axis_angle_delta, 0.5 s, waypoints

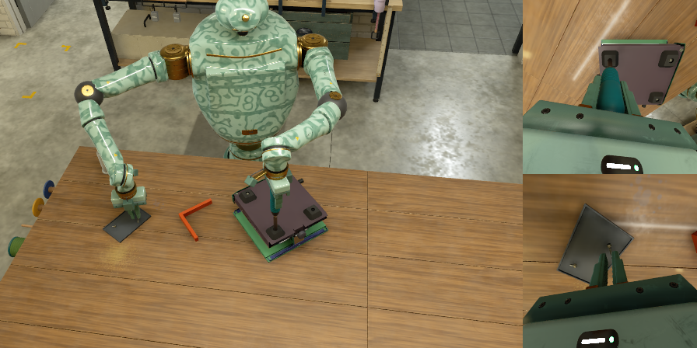R 425 -434 40, 1 0 -100, -5 100 0, 9. L 595 54 261, 1 -1 -100, -97 -22 -1, 31. Base. Camera 1527 -38 1385, -68 4 -73, 9 100 -3

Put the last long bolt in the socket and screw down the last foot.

right position: 0.4 -0.1 -2.7; rotation: -0.35 0.03 -0.94 1.3; gripper: 1.0
left position: 0.1 0.2 3.3; rotation: 0.57 0.80 -0.19 0.5; gripper: 2.1
